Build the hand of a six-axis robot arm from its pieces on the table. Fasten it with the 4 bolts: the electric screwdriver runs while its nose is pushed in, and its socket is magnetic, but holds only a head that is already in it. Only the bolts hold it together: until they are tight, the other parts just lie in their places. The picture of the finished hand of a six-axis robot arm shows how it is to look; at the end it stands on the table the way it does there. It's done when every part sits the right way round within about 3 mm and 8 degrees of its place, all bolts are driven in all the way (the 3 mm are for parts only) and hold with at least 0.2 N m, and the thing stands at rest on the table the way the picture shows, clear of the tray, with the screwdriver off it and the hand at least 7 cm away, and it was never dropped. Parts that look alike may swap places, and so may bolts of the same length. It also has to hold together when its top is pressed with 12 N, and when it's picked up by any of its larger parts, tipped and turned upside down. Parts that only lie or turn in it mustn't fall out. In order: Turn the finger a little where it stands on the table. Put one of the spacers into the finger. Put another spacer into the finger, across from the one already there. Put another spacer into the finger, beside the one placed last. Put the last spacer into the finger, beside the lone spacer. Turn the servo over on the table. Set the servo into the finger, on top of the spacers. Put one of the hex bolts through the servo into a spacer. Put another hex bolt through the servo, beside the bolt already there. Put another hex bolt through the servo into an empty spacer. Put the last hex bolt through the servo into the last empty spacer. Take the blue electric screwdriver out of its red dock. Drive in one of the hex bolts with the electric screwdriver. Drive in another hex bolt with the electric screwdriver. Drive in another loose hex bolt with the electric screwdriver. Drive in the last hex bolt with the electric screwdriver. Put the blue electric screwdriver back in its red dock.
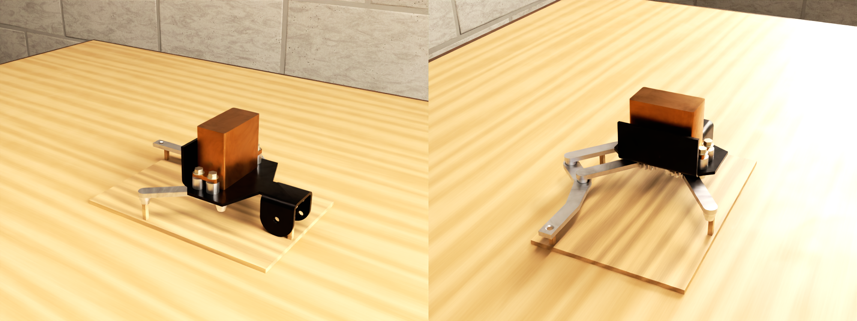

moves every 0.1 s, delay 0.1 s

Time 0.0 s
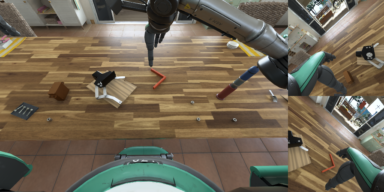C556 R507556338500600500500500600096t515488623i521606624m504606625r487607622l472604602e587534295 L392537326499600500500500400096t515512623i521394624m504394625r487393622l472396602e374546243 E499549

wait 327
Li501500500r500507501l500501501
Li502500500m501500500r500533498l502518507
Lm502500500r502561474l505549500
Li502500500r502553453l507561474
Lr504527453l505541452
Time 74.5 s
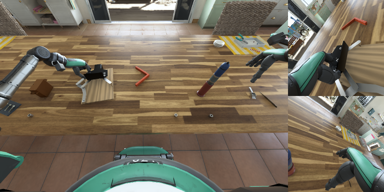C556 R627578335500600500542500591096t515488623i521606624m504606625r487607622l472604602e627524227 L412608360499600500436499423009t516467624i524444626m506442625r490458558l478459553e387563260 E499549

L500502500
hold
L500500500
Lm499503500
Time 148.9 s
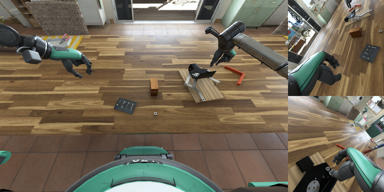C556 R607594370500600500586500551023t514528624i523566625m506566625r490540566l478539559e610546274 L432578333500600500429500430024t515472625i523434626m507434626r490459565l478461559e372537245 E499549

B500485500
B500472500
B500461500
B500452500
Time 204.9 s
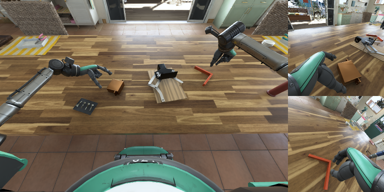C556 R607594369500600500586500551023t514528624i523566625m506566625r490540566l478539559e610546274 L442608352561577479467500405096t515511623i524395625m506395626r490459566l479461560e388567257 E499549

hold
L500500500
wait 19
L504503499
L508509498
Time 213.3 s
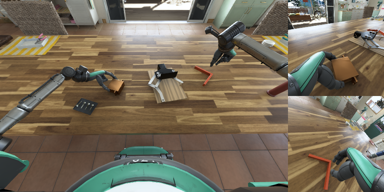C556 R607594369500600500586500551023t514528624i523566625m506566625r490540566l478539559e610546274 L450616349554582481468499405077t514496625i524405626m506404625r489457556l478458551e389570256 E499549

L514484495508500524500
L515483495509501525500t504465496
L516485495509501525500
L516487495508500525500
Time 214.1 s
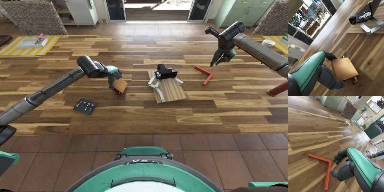C556 R607594369500600500586500551023t514528624i523566625m506566625r490540566l478539559e610546274 L460607346490599504468500405077t516497625i524405626m506405626r489457556l478458551e391566264 E499549

L519494494508500525500t501465496
L520496494508500525500t500465495
L520498494508500525500
L519499493508500525500
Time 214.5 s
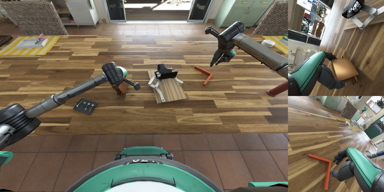C556 R607594369500600500586500551023t514528624i523566625m506566625r490540566l478539559e610546274 L466606344457589515468500405077t516497625i524405626m506405626r489457556l478458551e401569273 E499549

L517498493508501523500
L514498494506501519500
L509498496504500512500
hold
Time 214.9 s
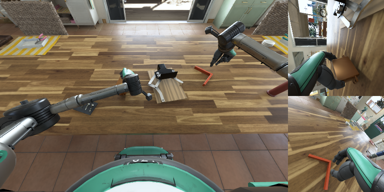C556 R607594369500600500586500551023t514528624i523566625m506566625r490540566l478539559e610546274 L471605342434571523468501405077t517496625i524405626m506405626r489457556l478458551e413572280 E499549

L501498499t499466495
L500498500500500501500
hold
Lt498466496
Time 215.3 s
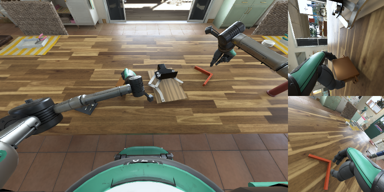C556 R607594369500600500586500551023t514528624i523566625m506566625r490540566l478539559e610546274 L472605342432569523468500405077t517496624i524405626m506405626r489457556l478458551e415572281 E499549

hold
hold
hold
Li499518501
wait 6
Lt498465495
hold
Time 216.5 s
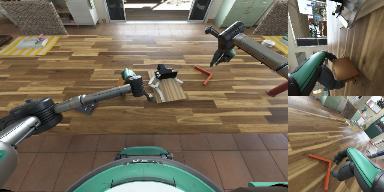C556 R607594369500600500586500551023t514528624i523566625m506566625r490540566l478539559e610546274 L471605342432569523468500405077t516497624i525405626m507405626r489457556l478458551e415572281 E499549

hold
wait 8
L501498499
L501500499501500503500
L501503499502500506500
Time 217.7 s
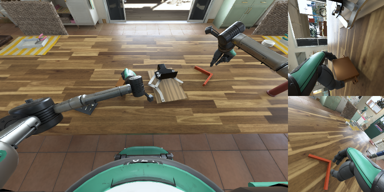C556 R607594369500600500586500551023t514528624i523566625m506566625r490540566l478539559e610546274 L472605342432569523468500405077t515496624i525405626m507404626r489457556l478458551e415572281 E499549

L501504499503500507500e506499504
L502504500503500506500
L501504500502500505500
L501503499
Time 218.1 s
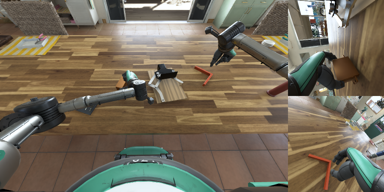C556 R607594369500600500586500551023t514528624i523566625m506566625r490540566l478539559e610546274 L472608342426562526468501405077t515496624i525405626m507404626r489457556l478458551e418572282 E499549

L500502499
L501501499
L501501499m500518498
L500502499
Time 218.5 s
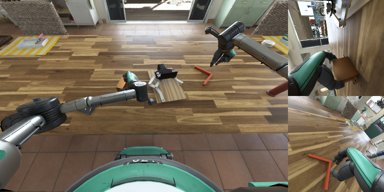C556 R607594370500600500586500551023t514528624i523566625m506566625r490540566l478539559e610546274 L472609342425561526468501405077t515496624i525405626m507404626r489457556l478458551e418573282 E499549

L500498499
hold
Lt500466496
hold
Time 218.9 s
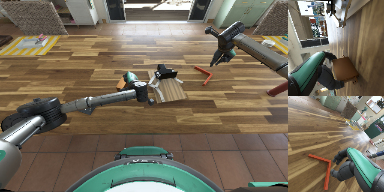C556 R607594369500600500586500551023t514528624i523566625m506566625r490540566l478539559e610546274 L472609342425561526468501405077t515496624i525405626m507404626r489457556l478458551e419573282 E499549

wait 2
L500498500t500466496
L499499500t500481500i499510501m499510500
Lt500498500i500501500m500501500
Lt500501500i500499500m500499500
Lt500501500i500498500m500498500
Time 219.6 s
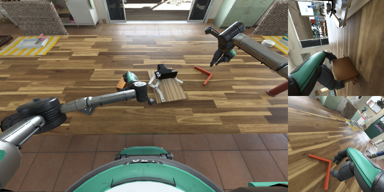C556 R607594370500600500586500551023t514528624i523566625m506566625r490540566l478539559e610546274 L472609342425561526468501405079t515498624i525404626m507404626r489457556l478458551e418573282 E499549

Lt499501500i500498500m500498500
L500500499t499501500i500498500m500498500
Lt500509500i499496500m500493500r500502502l500501501
Lt500511499i499496500m499493500r500502506l501502505
Li499495499r500500505l500501504
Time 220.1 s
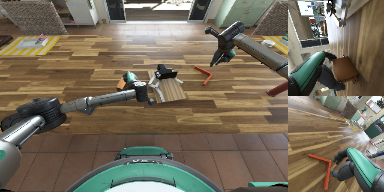C556 R607594370500600500586500551023t514528624i523566625m506566625r490540566l478539559e610546274 L472609342425561526468501405093t515506625i525398625m508397626r490459557l478459552e418573282 E499549

Lm499498499r500500503l501502504
Li500499500m500500499r500500502l501502503
Lm500501500l501501503
Lr500500502
Lr500500502
Lr500500502l500500501
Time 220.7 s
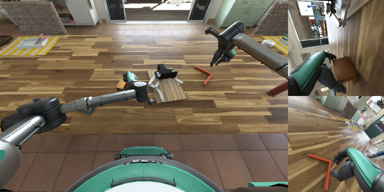C556 R607594370500600500586500551023t514528624i523566625m506566625r490540566l478539559e610546274 L472609342425561526468501405096t515511623i524395625m507395625r490459564l479461558e418573282 E499549

Lr500500502
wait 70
L502496499
L507490497
L513481495
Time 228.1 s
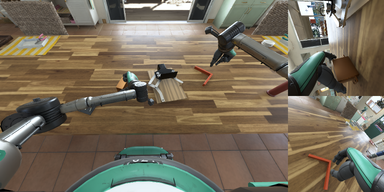C556 R607594370500600500586500551023t514528624i523566625m506566625r490540566l478539559e610546274 L472608342425561526468501405096t515511623i524395625m507395626r490459566l479461559e419573282 E499549

L519473494
L511472494499501498500
L493476494497503494500
L470483495494505491500
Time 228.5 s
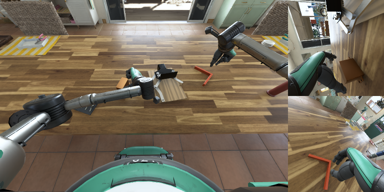C556 R607594370500600500586500551023t514528624i523566625m506566625r490540566l478539559e610546274 L477599340426562526467501405096t515511623i524395625m507395626r490459566l479461559e422572285 E499549

L455486496493506489500e445486478
L448487496493506488500
L447487496492506488500
L447488496492506488500
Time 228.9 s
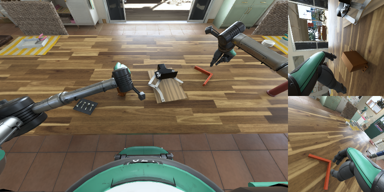C556 R607594369500600500586500551023t514528624i523566625m506566625r490540566l478539559e610546274 L463593338437574526460498408096t515511623i524395625m507395626r490459566l479461559e403567277 E499549

L447487496492506488500
L446487496492507488500
L447487496492507487500
L447488496492506487500
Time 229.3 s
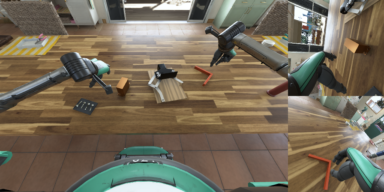C556 R607594369500600500586500551023t514528624i523566625m506566625r490540566l478539559e610546274 L442589337453585522451495413096t515511623i524395625m507395626r490459566l479461559e381553259 E499549

L446488497492506487500
L445488498492506487500
L445489498492506487500
L445489498493506487500
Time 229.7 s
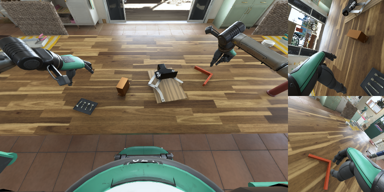C556 R607594370500600500586500551023t514528624i523566625m506566625r490540566l478539559e610546274 L421584335470594515442494419096t515511623i524395625m507396626r490459566l479461559e371534240 E499549

L445489498493506487500
L447488498493506487500
L450489498493507488500
L458491498494506490500
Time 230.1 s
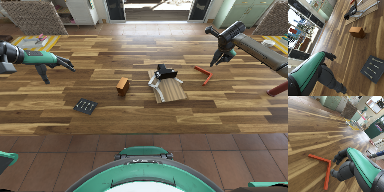C556 R607594370500600500586500551023t514528624i523566625m506566625r490540566l478539559e610546274 L399580334488599507434497425096t515511623i524395625m507396626r490459566l479461559e371525233 E499549

L470494498495505492500
L483496499
L493498499498501499500
hold
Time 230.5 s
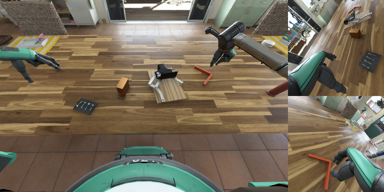C556 R607594369500600500586500551023t514528624i523566625m506566625r490540566l478539559e610546274 L387577333500600501429500430096t515511623i524395625m507396626r490459566l479461559e371527235 E499549

hold
hold
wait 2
R497500500500500501500
R491502502501500504500
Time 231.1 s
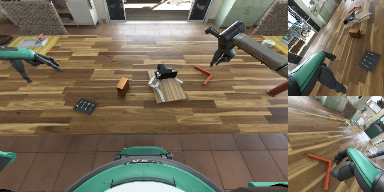C556 R607594369500600500586500551023t514528624i523566625m506566625r490540566l478539559e610546274 L386577333499600500429499430096t515511623i524395625m507396626r490459566l479461559e371528236 E499549

R482505504503499507500
R473508505504499511500
R463509506505499516500
R453509506505500521500e497504502
